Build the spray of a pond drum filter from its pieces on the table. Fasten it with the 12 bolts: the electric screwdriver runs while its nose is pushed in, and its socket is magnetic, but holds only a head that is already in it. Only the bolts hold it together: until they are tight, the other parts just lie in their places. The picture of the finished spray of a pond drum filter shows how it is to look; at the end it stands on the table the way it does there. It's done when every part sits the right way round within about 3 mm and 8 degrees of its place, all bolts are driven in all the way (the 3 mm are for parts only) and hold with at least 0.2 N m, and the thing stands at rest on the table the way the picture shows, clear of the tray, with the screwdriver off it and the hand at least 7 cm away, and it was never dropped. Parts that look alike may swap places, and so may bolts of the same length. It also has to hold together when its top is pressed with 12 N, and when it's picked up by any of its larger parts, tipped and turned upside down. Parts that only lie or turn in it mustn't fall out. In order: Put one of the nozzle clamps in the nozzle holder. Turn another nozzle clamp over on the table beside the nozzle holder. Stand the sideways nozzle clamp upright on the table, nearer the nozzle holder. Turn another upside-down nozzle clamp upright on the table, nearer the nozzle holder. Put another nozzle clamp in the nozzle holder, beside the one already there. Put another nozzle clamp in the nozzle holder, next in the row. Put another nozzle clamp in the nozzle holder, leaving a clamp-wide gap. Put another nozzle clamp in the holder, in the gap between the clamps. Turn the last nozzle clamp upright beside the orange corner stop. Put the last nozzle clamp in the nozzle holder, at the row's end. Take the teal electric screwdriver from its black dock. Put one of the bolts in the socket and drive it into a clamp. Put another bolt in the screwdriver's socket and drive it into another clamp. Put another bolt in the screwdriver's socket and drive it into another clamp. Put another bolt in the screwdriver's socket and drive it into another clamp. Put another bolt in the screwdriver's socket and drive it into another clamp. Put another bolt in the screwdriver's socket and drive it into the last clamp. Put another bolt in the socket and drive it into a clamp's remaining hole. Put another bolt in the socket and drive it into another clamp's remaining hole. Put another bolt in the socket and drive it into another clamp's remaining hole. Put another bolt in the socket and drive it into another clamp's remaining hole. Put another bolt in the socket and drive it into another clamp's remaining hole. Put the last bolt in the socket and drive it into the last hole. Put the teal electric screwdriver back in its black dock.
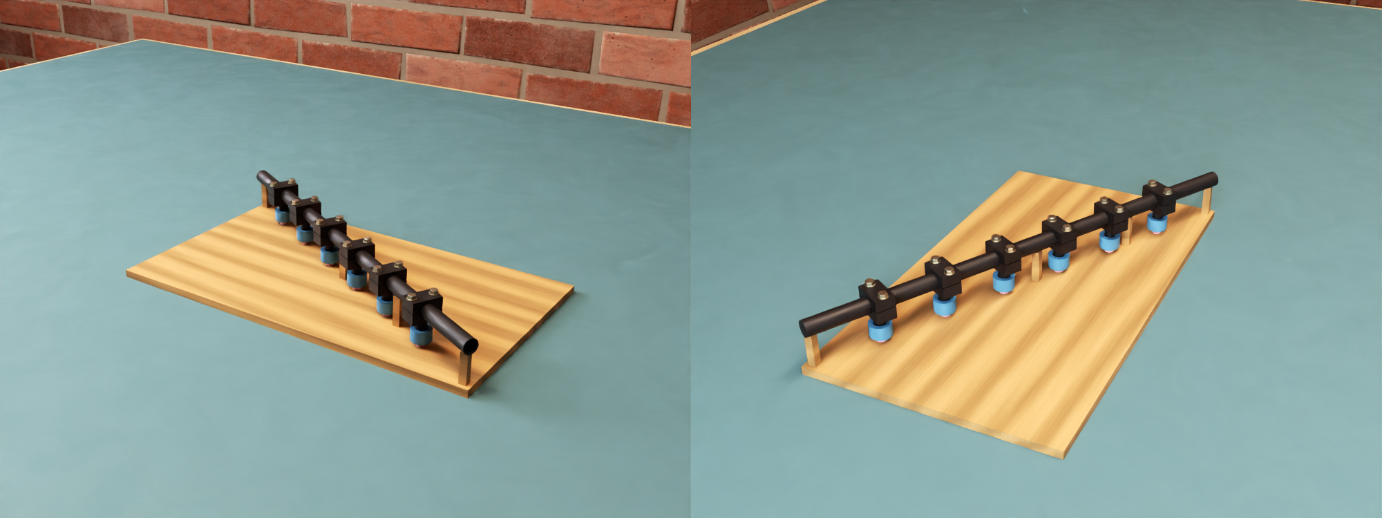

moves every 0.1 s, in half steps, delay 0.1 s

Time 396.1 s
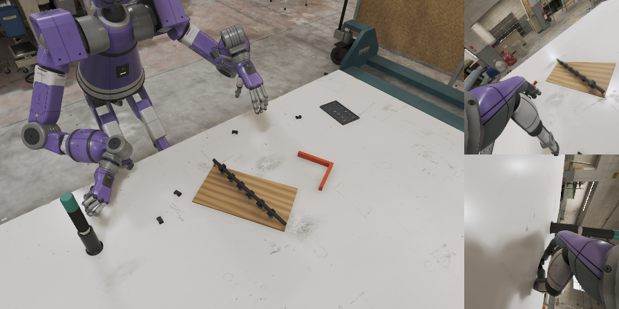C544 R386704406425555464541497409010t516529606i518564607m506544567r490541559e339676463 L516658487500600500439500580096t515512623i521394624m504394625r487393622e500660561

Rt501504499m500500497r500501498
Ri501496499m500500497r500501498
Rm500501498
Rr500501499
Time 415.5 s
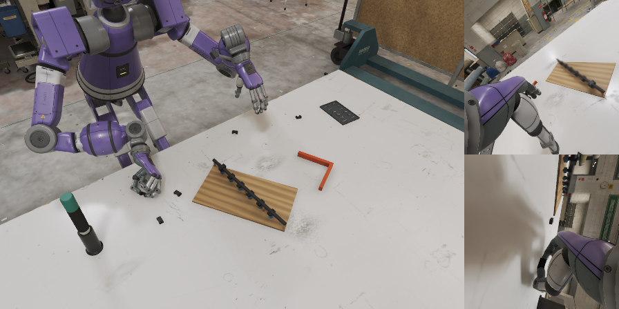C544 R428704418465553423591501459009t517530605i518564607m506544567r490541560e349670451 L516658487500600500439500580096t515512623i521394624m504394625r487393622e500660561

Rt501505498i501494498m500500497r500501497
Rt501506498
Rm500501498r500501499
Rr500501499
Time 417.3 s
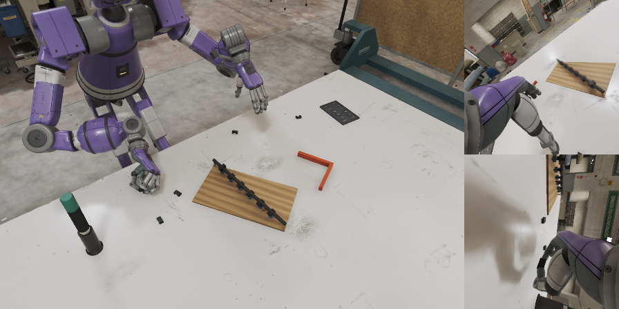C544 R428699418466559426590498457009t518531606i518564607m506545563r490543556e349669450 L516658487500600500439500580096t515512623i521394624m504394625r487393622e500660561

R502494499527508479500
R502496499528508477500e484490495
R499498498528508477500
R499498498528508477500
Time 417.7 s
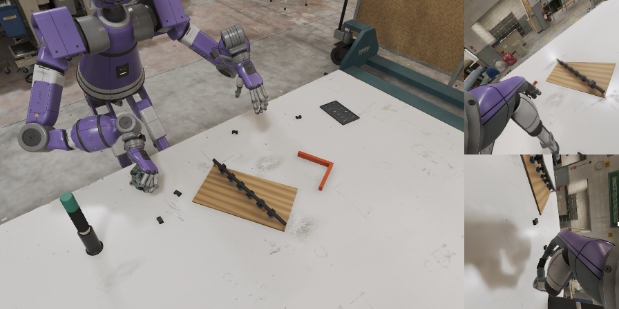C544 R428698419473576441587494452009t518531606i518564607m506545563r490543556e346667449 L516658487500600500439500580096t515512623i521394624m504394625r487393622e500660561

R499500498529510479500
R499498498529510479500
R499498498527508479500t500505498
R499500498526508477500
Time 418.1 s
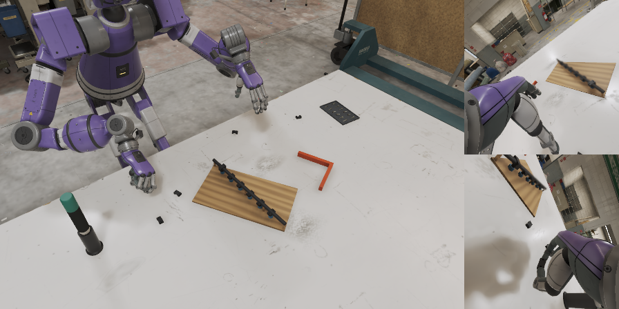C544 R429699419483590460582491444009t518531606i518564607m506545563r490543556e342666449 L516658487500600500439500580096t515512623i521394624m504394625r487393622e500660561

R499500498526508477500
R498500499528508477500
R498502499529508479500
R499502496529508479500e475488501
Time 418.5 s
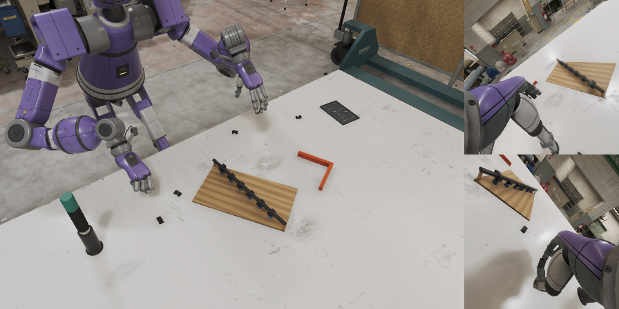C544 R429699420497598480577489437009t517530606i518564607m506545563r490543556e337665450 L516658487500600500439500580096t515512623i521394624m504394625r487393622e500660561

R499502498527508479500
R498502499526510477500
R498502499528510477500
R498502499528508477500
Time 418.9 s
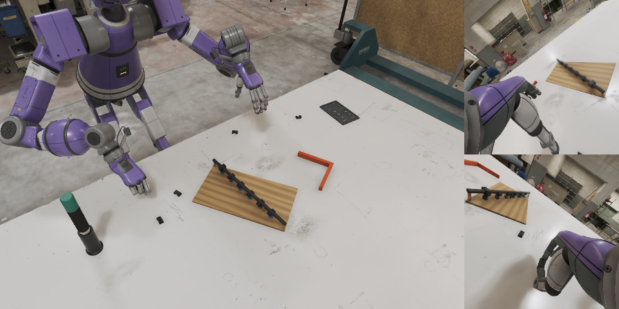C544 R429700420512599500571491430009t517530606i518564607m506545563r490543556e332663451 L516658487500600500439500580096t515512623i521394624m504394625r487393622e500660561

R498502499528508477500
R499502498527508479500
R499504498527508479500
R498506499527508479500
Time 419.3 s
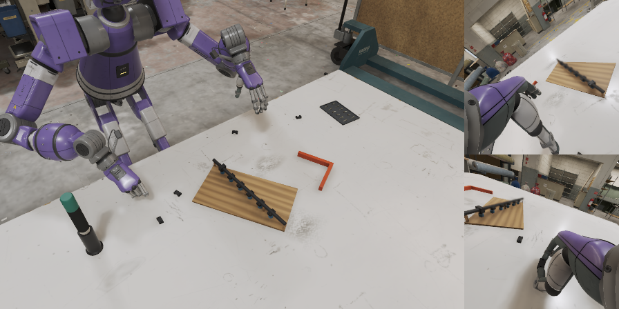C544 R430700421529594519566495425009t517530606i518564607m506545563r490543556e328662453 L516658487500600500439500580096t515512623i521394624m504394625r487393622e500660561

R498508499523508480500
R498512501517506486500
R500516500512504490500
R500520500
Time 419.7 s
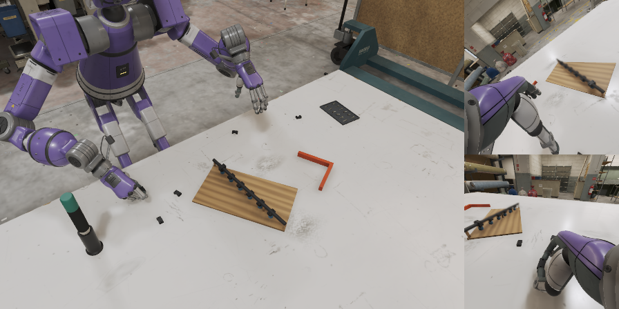C544 R430701421542585532561500421009t517530606i518564607m506545563r490543556e325662455 L516658487500600500439500580096t515512623i521394624m504394625r487393622e500660561

R500520500
R500516500500500500500
R500508500
hold
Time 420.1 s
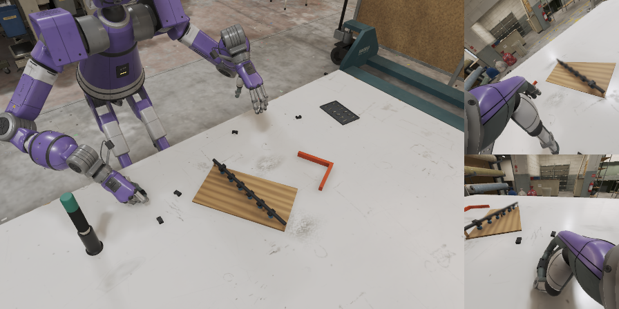C544 R430705421544583534560500420009t517530606i518564607m506545563r490543556e325663456 L516658487500600500439500580096t515512623i521394624m504394625r487393622e500660561

hold
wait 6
R500502500
hold
R500502500
